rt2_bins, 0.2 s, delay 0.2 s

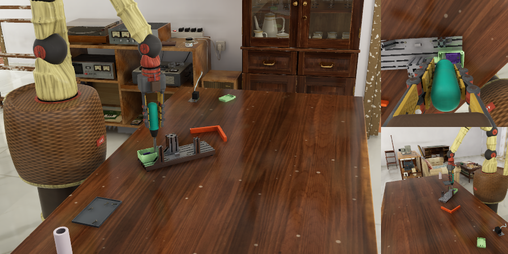R 468 -62 176, -2 -2 -100, -75 -66 3, 36. Base. Camera 1083 -1502 809, -29 87 -39, 95 29 -4

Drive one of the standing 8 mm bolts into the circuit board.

0 127 128 127 128 128 128 255 128 128 128
